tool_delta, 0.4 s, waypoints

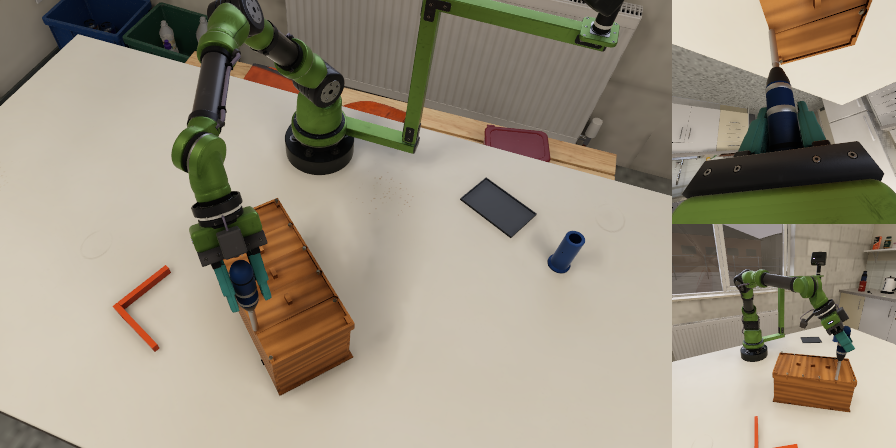R -122 716 378, 26 79 -56, 91 -1 41, 38. Camera 1014, 1 82 58, 100 -1 0

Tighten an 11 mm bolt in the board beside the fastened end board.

R501500502500501500490
